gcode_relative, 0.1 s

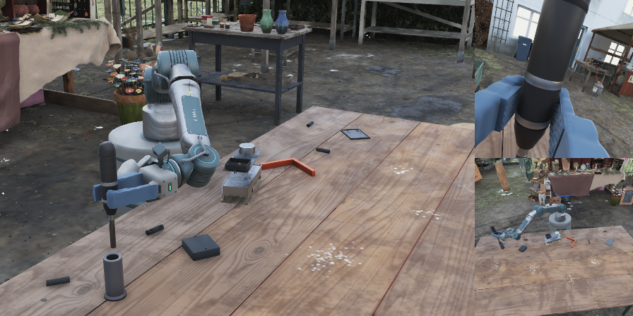R 444 -780 232, -33 -94 1, -94 33 0, 30. Base. Camera 1201 -1588 703, -46 82 -34, 87 49 1

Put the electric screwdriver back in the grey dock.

G91 G1 X-0.6 Y-0.6 Z-4.5 A0.0 B0.0 C0.0 S0.0
